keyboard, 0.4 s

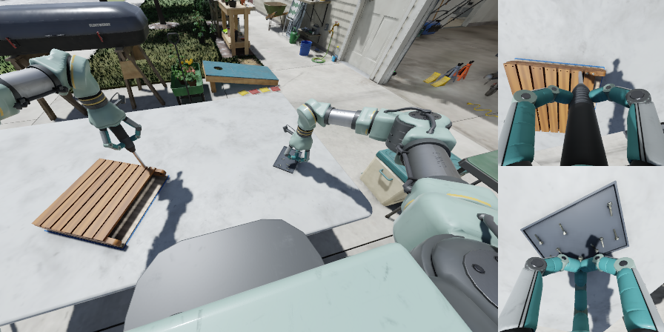R 212 566 509, 0 100 0, 99 0 15, 0, tips 0 -8 133, 7 4 133, -6 3 131. L -439 404 446, 0 100 1, 91 -1 41, 28, tips 0 22 132, 17 -12 132, -21 -11 132. Base. Head -15 50. Camera 1356, 0 77 64, 100 0 0

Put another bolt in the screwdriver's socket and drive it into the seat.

L> x15
